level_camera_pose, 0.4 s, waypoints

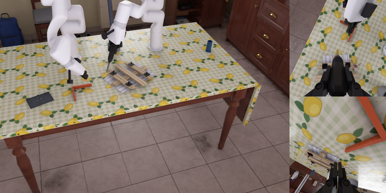R -354 1080 1452, 48 83 27, -83 32 46, 2. L -170 915 1509, -28 94 -19, -66 -5 75, 31. Camera 1961, 2 65 76, 100 -3 0
R411770613548583527417532546002 L457729627472594481434495575031

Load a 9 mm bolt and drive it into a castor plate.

R426768618552578535437508577000 L457728627472594481434495575000
